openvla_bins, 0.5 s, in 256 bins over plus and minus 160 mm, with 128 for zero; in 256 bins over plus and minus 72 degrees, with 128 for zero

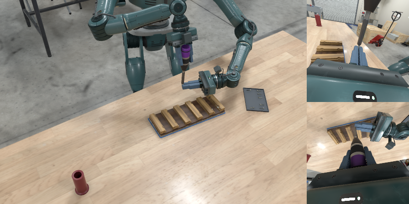R 127 -164 1191, 18 91 38, 89 -32 34, 36. L 135 -69 1292, -99 15 -5, -14 -69 71, 2. Base. Camera 949, 1 -72 -70

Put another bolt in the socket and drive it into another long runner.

128 133 132 128 128 128 0 128 128 128 128 128 128 8 128 128 128
